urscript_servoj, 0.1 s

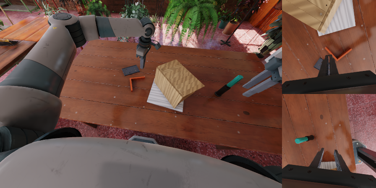R joints 113 79 -102 120 -81 97 -27, 453 -459 258, 0 0 -100, -93 36 0, 44. L joints 92 20 -98 86 89 -86 -40, 662 81 149, 3 8 -100, -96 28 -1, 6. Torso joints 682. Base. Camera 124 8 632, 52 8 -85, 15 -99 0
servoj([1.9659, 1.3789, -1.7773, 2.1018, -1.4181, 1.6885, -0.4764]) # right
rq_move(168) # right
servoj([1.6065, 0.3496, -1.7039, 1.5071, 1.5473, -1.5071, -0.6955]) # left
rq_move(243) # left
set_torso([0.682])
set_base([0.000, 0.000, 0.0000])

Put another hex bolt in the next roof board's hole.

servoj([1.9604, 1.3797, -1.7709, 2.1021, -1.4187, 1.6896, -0.4766]) # right
servoj([1.5793, 0.4015, -1.6144, 1.5869, 1.6124, -1.4092, -0.3656]) # left
rq_move(255) # left
set_base([0.000, 0.000, 0.0004])
